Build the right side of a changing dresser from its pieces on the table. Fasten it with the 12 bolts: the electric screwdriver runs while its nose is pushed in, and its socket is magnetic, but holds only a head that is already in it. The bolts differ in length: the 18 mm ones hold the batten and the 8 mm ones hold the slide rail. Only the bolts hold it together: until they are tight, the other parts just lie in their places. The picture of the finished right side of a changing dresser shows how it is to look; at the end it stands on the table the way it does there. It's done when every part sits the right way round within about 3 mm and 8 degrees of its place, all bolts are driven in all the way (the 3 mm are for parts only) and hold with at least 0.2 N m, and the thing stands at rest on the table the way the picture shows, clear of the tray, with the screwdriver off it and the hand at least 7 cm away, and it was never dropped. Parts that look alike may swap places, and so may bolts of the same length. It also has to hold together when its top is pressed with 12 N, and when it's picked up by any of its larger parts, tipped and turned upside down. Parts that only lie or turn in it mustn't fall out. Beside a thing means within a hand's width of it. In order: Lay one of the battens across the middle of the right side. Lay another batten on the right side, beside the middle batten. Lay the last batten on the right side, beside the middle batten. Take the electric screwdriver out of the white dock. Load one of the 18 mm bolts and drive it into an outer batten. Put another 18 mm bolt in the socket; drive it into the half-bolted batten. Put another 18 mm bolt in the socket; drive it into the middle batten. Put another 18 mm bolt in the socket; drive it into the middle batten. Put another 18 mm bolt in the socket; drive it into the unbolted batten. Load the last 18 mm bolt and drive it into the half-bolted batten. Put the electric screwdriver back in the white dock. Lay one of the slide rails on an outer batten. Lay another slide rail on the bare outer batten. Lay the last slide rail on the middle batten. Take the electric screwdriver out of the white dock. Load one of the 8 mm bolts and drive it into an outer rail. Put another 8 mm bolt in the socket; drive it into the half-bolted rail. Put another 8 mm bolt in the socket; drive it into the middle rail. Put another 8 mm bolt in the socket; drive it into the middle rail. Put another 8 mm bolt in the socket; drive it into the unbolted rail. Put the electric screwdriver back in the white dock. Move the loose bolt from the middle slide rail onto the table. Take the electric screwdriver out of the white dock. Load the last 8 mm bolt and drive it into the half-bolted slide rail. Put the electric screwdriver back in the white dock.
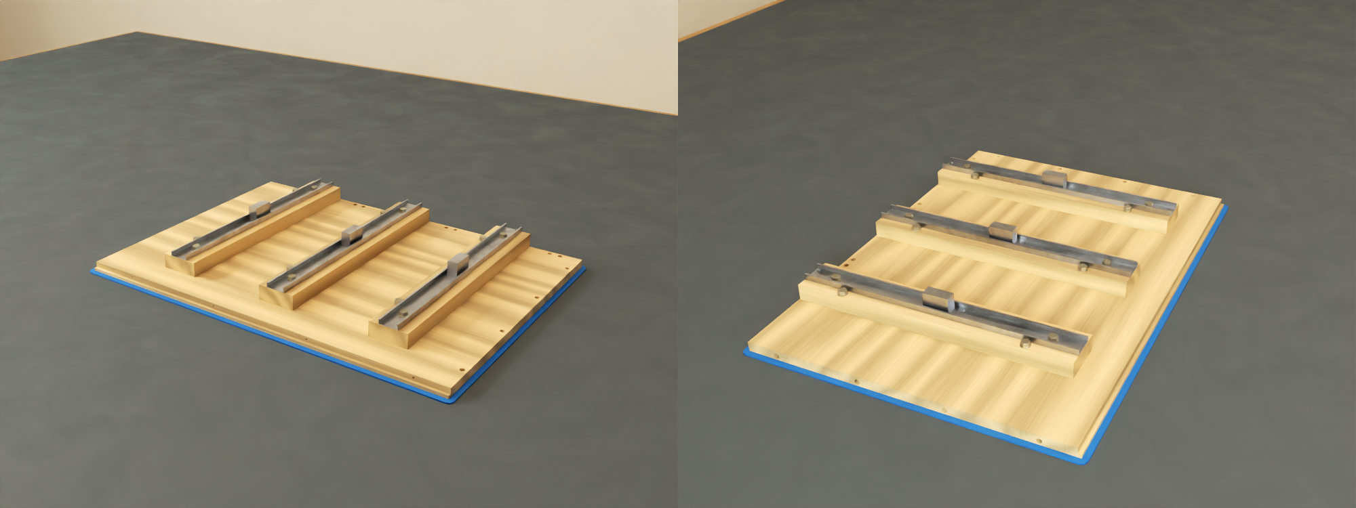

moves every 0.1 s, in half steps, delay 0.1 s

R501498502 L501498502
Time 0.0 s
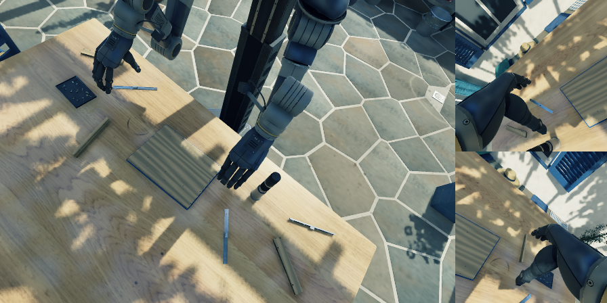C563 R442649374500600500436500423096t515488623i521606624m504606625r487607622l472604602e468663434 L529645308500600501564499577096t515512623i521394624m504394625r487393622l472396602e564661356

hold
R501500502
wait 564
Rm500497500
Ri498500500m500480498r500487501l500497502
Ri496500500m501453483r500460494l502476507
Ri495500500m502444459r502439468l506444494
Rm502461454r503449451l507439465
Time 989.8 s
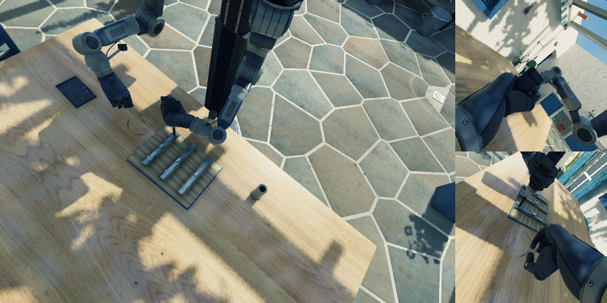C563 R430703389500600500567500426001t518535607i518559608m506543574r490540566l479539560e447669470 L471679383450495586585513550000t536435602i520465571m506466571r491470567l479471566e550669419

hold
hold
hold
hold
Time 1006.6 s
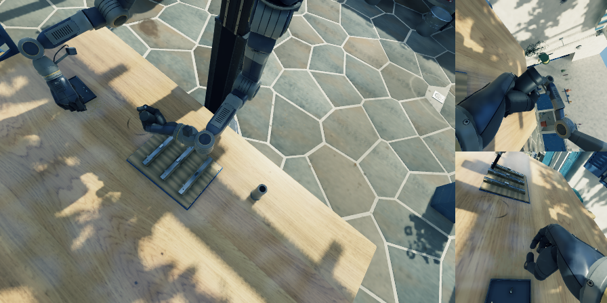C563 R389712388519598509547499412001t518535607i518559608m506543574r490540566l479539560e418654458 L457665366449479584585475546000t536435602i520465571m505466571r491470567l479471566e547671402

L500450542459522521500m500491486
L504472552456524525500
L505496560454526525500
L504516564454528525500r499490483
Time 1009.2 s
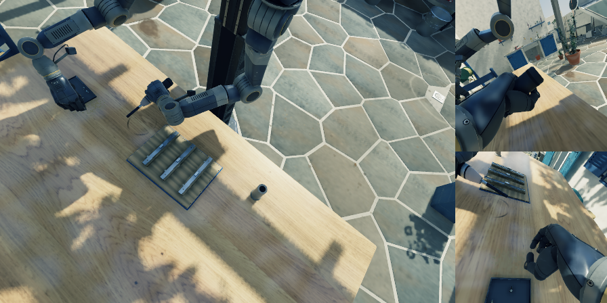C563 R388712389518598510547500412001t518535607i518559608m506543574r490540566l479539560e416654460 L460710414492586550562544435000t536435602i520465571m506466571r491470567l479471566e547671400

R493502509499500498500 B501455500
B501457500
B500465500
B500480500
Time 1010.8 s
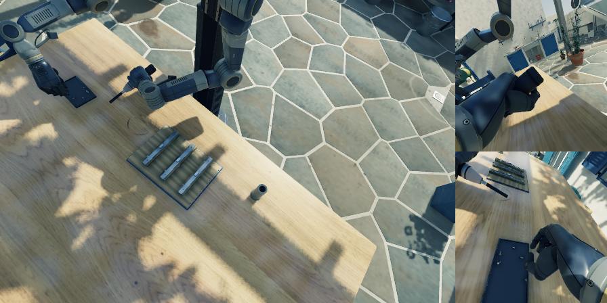C563 R370712404519598510548500412001t518535607i518559608m506543574r490540566l479539560e398654474 L442710429492586550562544435000t536435602i520465571m506466571r491470567l479471566e529671415

hold
hold
hold
hold
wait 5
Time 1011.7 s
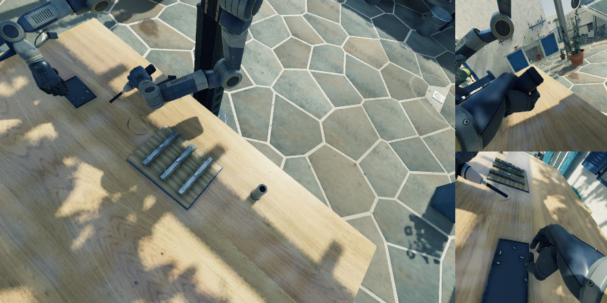C563 R370712404519598510547500412001t518535607i518559608m506543574r490540566l479539560e398654474 L442710429492586550562544435000t536435602i520465571m506466571r491470567l479471566e529671415

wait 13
Li502492485
hold
hold
hold
R503508501500498500500
R503524501500496500500
R503540503500494500500
R505550502501494502500
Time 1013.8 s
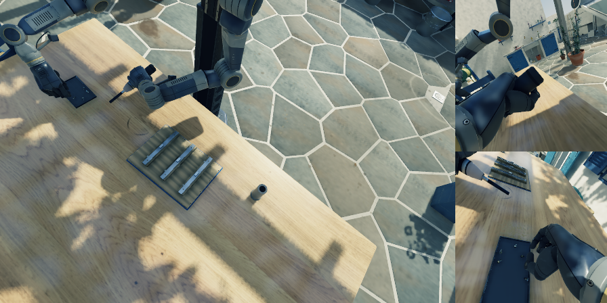C563 R370716404519598510549500413001t518535607i518559608m506543574r490540566l479539560e398654473 L442710429492586550562544435000t536435602i520465571m506466571r491470567l479471566e529671415

R504544501501496502500
R503530501 Lm499491486l498488479
R503520501
R503514501
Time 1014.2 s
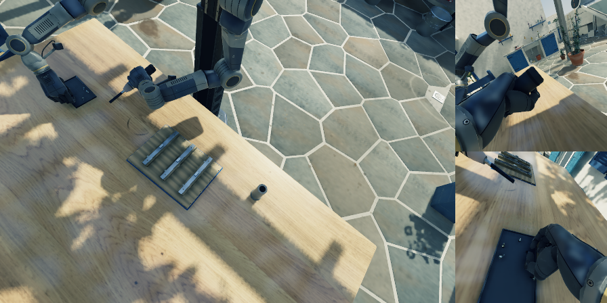C563 R370724405518598511552500414001t518535607i518559608m506543574r490540566l479539560e397653469 L442710429492586550562544435000t536435602i520465571m505466571r491470567l479471566e529671415

R503510501
R500506500 Lm500491486
R502504499
Ll499488479
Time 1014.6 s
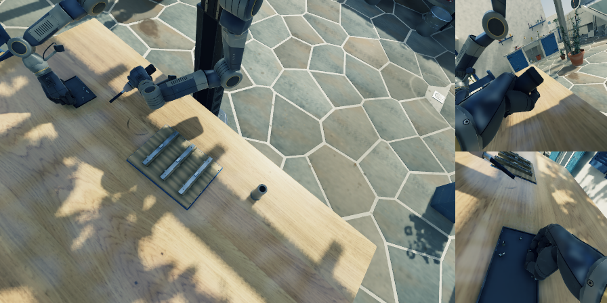C563 R370727404518598511552500414001t518536606i519559608m506543574r490540566l479539560e397652467 L442710429492586550562544435000t536435602i520465571m505466571r491470567l479471566e529671415

Rt499499501
hold
Ri499500501
hold
Rt499498501
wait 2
Ri499501501
hold
Ri499502501 Lm500491486
R503504503t499504501i500496501
R506504504
R508504505i501495500
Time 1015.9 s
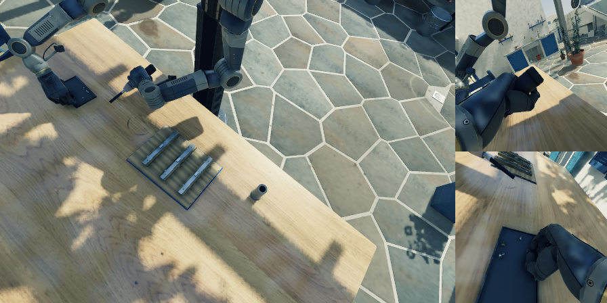C563 R370727404518598511551500414000t518535606i518558608m506543574r490540566l479539560e397652467 L442710429492586550562544435000t536435602i520465571m505466571r491470567l479471566e529671415

R509504507t500502500i500495500
R512504509
R512504509t501502501i500497500 Ll499488478
R509504507t501499500i500499500m500501500
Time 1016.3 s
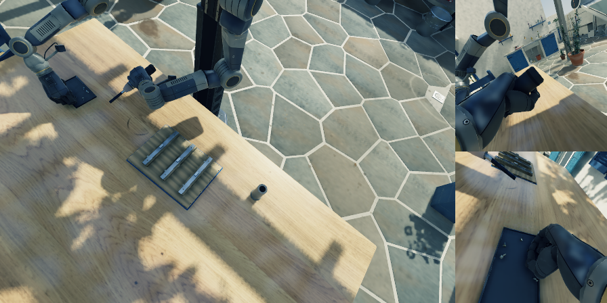C563 R371727405518598511551500414000t517539606i519553608m506543574r490540566l479539560e398653469 L442710429492586550562544435000t536435602i520465571m505466571r491470567l479471566e529671415

Rt501500499i500499499m500501498r500500498l500500498
Rm500500497r500500497
Rt500501499i500498499m500500497l500500497
Rt500501500m500500497r500501498l500501498
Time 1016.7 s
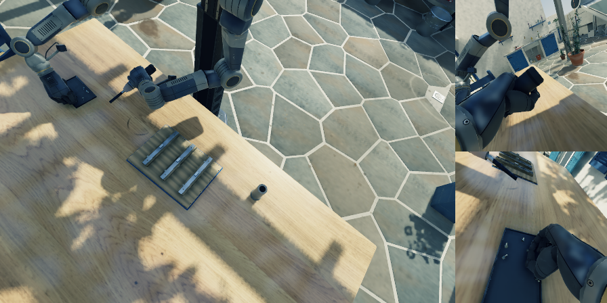C563 R371727405518598511551500414000t517539605i519552607m506544572r490540564l479539558e399654470 L442710429492586550562544435000t536435602i520465571m505466571r491470567l479471566e529671415

hold
Rr499501499
Rt500502500
R506500504t501504499i501496499m500500499r500500498l500500499
R506498504t501506498i501494498m500500497r500500497l500501498
R505492502t501506497i501494497
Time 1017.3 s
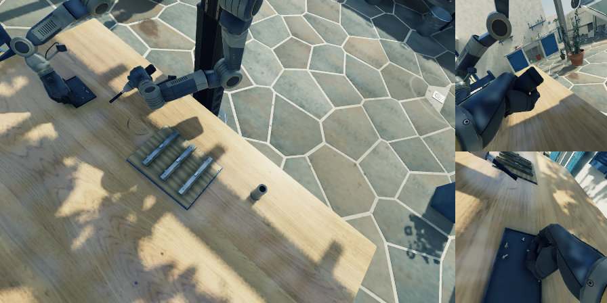C563 R372727405518598511551500414000t517539606i519552608m506544569r490541562l478540556e399654470 L442710429492586550562544435000t536435602i520465571m505466571r491470567l479471566e529671415

R503484503m500500497r500501497l501501498
R503480501m500500497l500501498
R503480501r500501497l500501498
R503486501m500501498l500500498
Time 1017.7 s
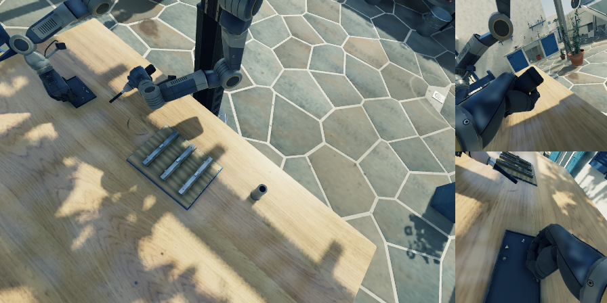C563 R372724406518598511551500414000t517539606i519552608m506544565r490542558l478541553e399655471 L442710429492586550562544435000t536435602i520465571m505466571r491470567l479471566e529671415

Rr500501498
Rm500501499
hold
hold
Lt497491495
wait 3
R502496499 L503498501
R505486496 L503508501
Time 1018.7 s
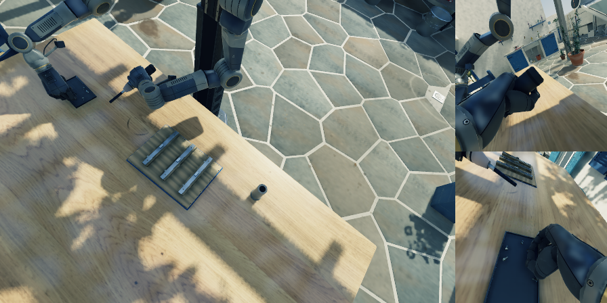C563 R372723406518598511551500414000t517539606i519552608m506545563r490543556l478542551e399655472 L442710429492586550562544435000t536435603i520465571m505466571r491470567l479471566e529671415

R511476490500502500500 L505522502
R529466481499500498500 L505540502
R549458472499496498500 L503554501
R569464467502492499500 L501554497t498491494
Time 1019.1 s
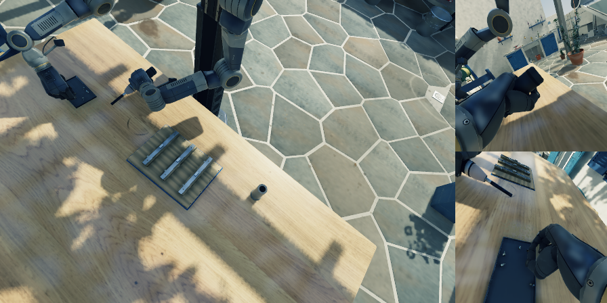C563 R375718403519598511551500414000t517539606i519552608m506545563r490543556l478542551e400656472 L442716430492586550562544435000t536435603i520465571m505466571r491470567l479471566e529671415

R583478466501488497500e518512496 L498544494
R591496463499486498500 L498532494
R588512462499484498500 L498522494
R583526466501484497500 L499512498
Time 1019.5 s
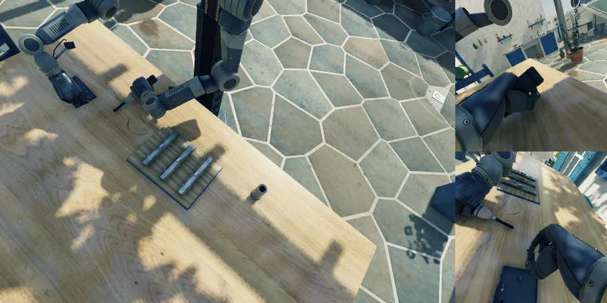C563 R392713395518597513558500419000t518539606i519552608m506545563r490543556l478542551e405659472 L441727429492586550562544435000t536435602i520465571m505466571r491470567l479471566e526671411

R574540469499488498500 L500506500l499488479
R554548478499492498500
R534546488499494498500
R517534494t500506496
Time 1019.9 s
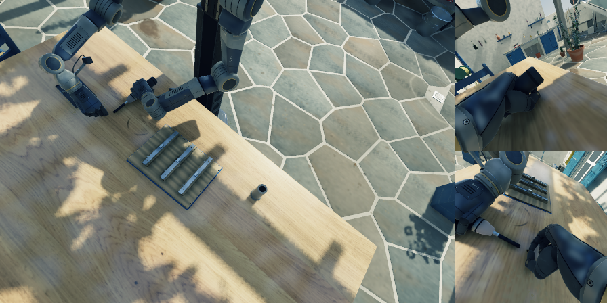C563 R407722389518597515566499425000t518539606i519551608m506545563r490543556l478542551e409660466 L441729429491587549562544434000t536435602i520465571m505466571r491470567l479471566e526671410

R506522498
R501512502
R501506502
Rt500506497 Lt497491494
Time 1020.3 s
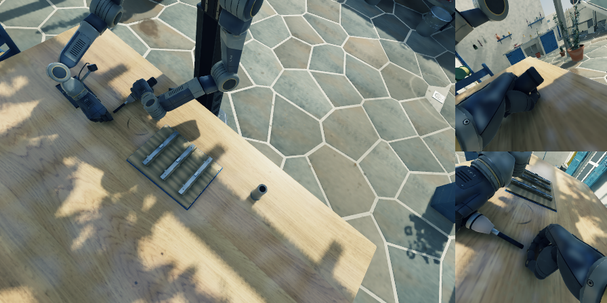C563 R409727388519597515567498426000t517539606i519551608m506545563r490543556l478542551e410660464 L441729429491587549562543434000t536435602i520465571m505466571r491470567l479471566e526671411

hold
hold
hold
hold
hold
hold
Lt498491494
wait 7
L500500500
L497498499
L492496496
L492494495
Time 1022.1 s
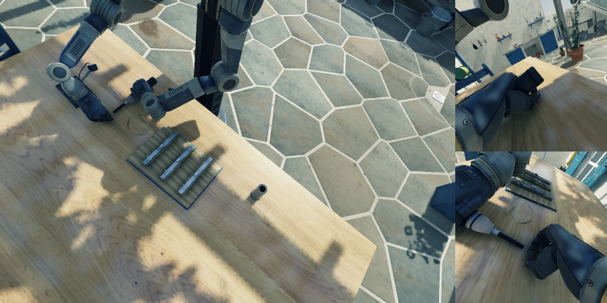C563 R409727388519597515567498426000t517539606i519551608m506545563r490543556l478542551e410660464 L441729428491587549562543434000t536435602i520465571m505466571r491470567l479471566e526671410

R501500502 L494494494t497491495l498488479
L494496496
L494498496
L496498495
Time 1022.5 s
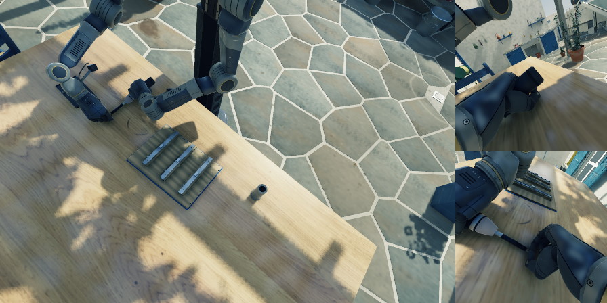C563 R409727387519597515567498426000t517539606i519551608m506545563r490543556l478542551e410660464 L439728427491586550562544435000t536435602i520465571m505466571r491470567l479472566e524671408

L496498495l499488479
L495498493
L493498492
L493498492
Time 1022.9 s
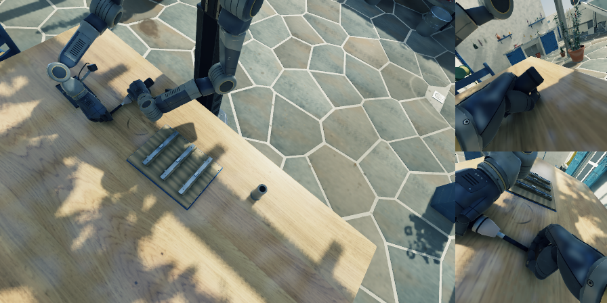C563 R409727387519597515567498426000t516539606i519552608m506545563r490543556l478542551e410660464 L438728426491586550562544435000t536435603i520465571m505466571r491470567l479471566e523671407

L495498491
L495496491
Lt498491494
R505502502 L495496493
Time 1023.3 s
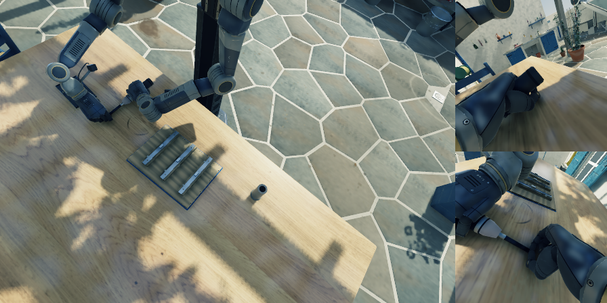C563 R409727387519597515567498426000t516539606i519552608m506545563r490543556l478542551e410660464 L437728426491586549562544435000t536435603i520465571m505466571r491470567l479471566e522671406

R506502504 Lr499489485
L497496492
R506500504 L497494492
Lt497491494
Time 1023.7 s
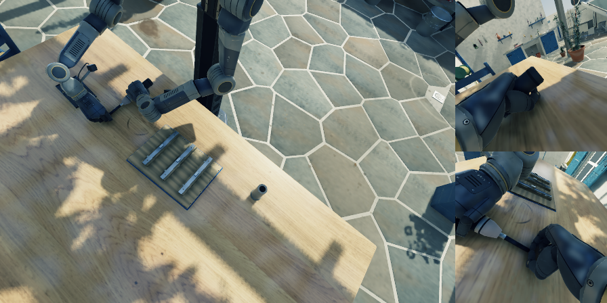C563 R409727387519597515567498425000t516539605i519552608m506545563r490543556l478542551e410660464 L437728425492586550562544435000t537435602i520465571m505466571r491470567l479471566e522671406

Ri501494496 L498494494
R506498504 L500494494
Rt502505498 L501494496
L502496499
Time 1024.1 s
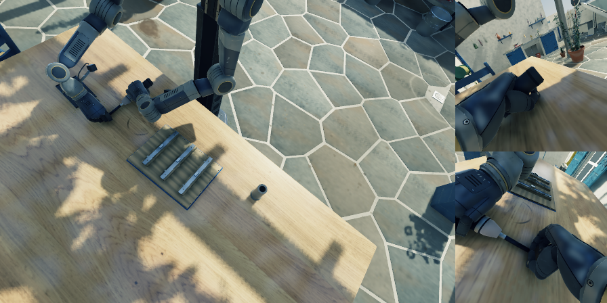C563 R409727387519597515567499425000t516540606i519552608m506545563r490543556l478542551e410660464 L437728425492586550562544435000t536435602i520465571m506466571r491470567l479471566e522671406

L503496501m500491487r499489484
L503496501i501492485
R503500503t501502499i501497498 L503496501
Rt500499500i500501500
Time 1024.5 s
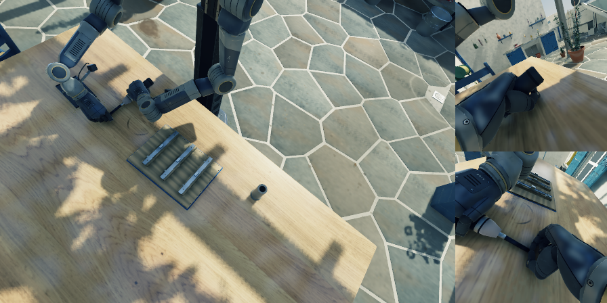C563 R409727387519597515567499426000t516539606i519552608m506545563r490543556l478542551e410660464 L438728426492586550562544435000t536435602i520465571m506466571r491470567l479471566e523671407

Rt500498500i500502500
Rt499497500i499503500
Rt500495501i499504500
Ri499504500
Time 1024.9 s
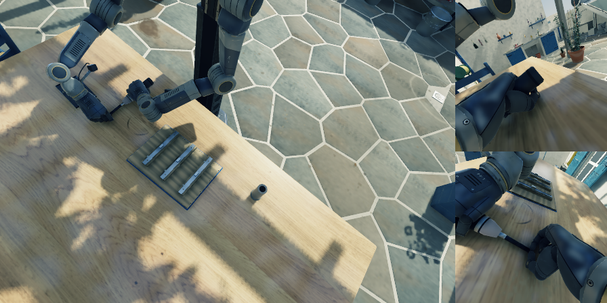C563 R409727387519597515567499426000t516537605i519554608m506545563r490543556l478542551e410660464 L438728426492586550562544435000t536435602i519465571m506466571r491470567l479471566e523671407

Rt500496501 Lm500491486
Rt500497500
Rt500497500
hold
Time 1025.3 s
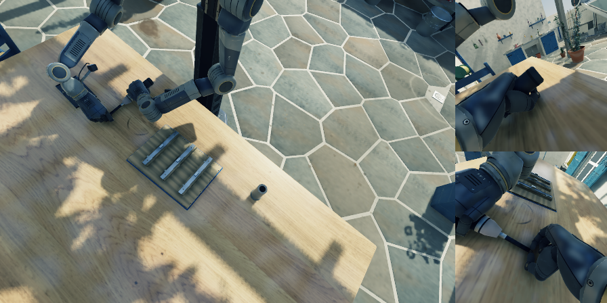C563 R409727387519597515567499426002t516534605i518557608m506545563r490543556l478542551e410660464 L438728426492586550562544435000t536435602i519465571m506466571r491470567l479471566e523671407

R501496502
R501494502
R503482501t500501500i500502500m500499503r500498502l500499502 L506496504
R503468501t501503501m500499507r500499504l500499503 L512492509
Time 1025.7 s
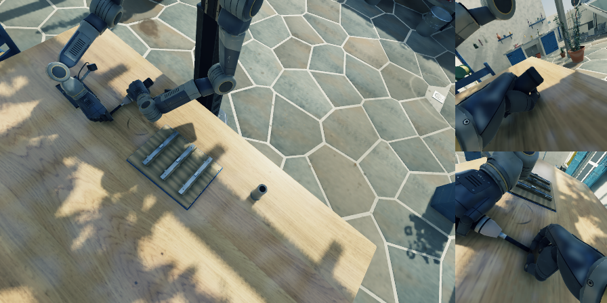C563 R409727388519597515567499426004t516532606i518558608m506545563r490543556l478542551e410660464 L438728426492586550562544435000t536435602i519465571m506466571r491470567l479471566e523671407

R503460501m500498507r500497505l501497504 L516484514
R503456501m500500506r500499506l501499505e490496508 L519474518i502492485r498490484
R503468501m500500505 L519468517
R501486502m500500502r500500504l500500503 L516466515
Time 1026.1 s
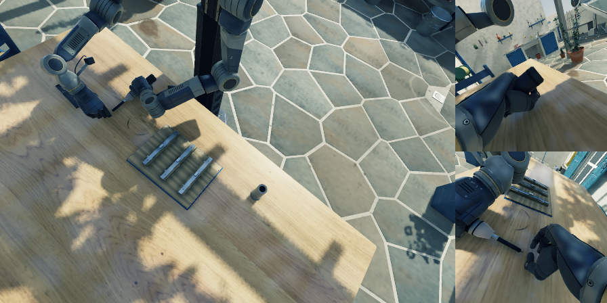C563 R409718387519597515567499426001t517535607i518560608m506543571r490540562l479539556e409660467 L441724429492586550562544435000t536435602i520465571m506466571r491470567l479471566e526671411

Rm500500502 L510476509
Rr500500502l500500502
hold
hold
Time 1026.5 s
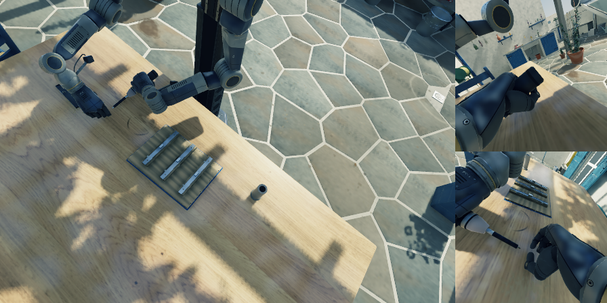C563 R409717388519597515567499426001t517535607i518560608m506543574r490540565l479539559e409660467 L443720431492586550562544435000t536435602i520465571m506466571r491470567l479471566e529671415

hold
hold
Lr499490484
hold
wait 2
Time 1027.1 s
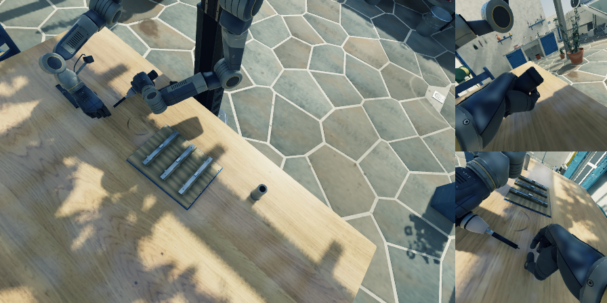C563 R409717388519597515567498426001t517535607i518560608m506543574r490540566l479539560e409660467 L443720431492586550562544435000t536435602i520465571m506466571r491470567l479471566e529671415

hold
hold
Ll500488479
hold
hold
hold
Lr500490483l499488479
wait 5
Lr499489484
Ll498488479
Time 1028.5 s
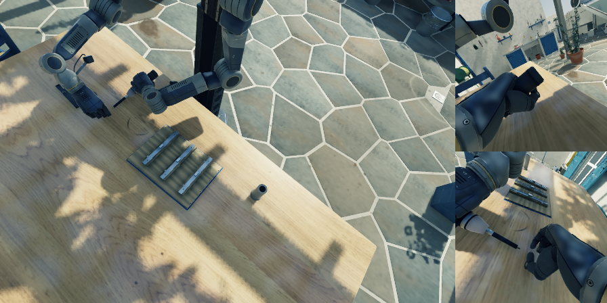C563 R409717388519597515567498426001t517535607i518560608m506543574r490540566l479539560e409660467 L443720431492586550562544435000t536435602i520465571m506466571r492470567l479471566e529671415

hold
hold
Lm499491486
hold
Ll499488479
Lr498490484
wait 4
Lm500491486
hold
hold
L501492497497498499500r499489484
L501482491495492498500
